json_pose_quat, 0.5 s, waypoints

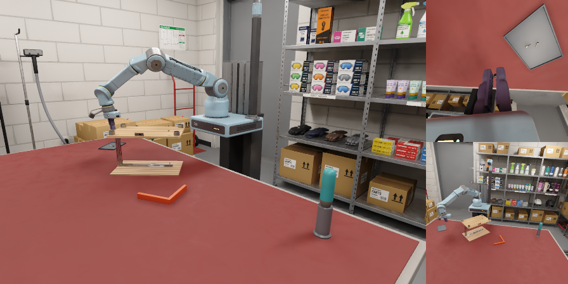R 613 -248 132, -9 10 -99, 14 -98 -11, 7. Base. Camera 1219 1221 450, -66 -71 -26, -73 68 1
{"arm": {"position": [0.613, -0.248, 0.132], "rotation": [0.054, -0.995, -0.074, 0.043], "gripper": 0.007}, "base": [0.000, 0.000, 0.000]}

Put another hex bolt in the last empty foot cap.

{"arm": {"position": [0.602, -0.116, 0.196], "rotation": [0.210, -0.926, -0.313, 0.020], "gripper": 0.008}}
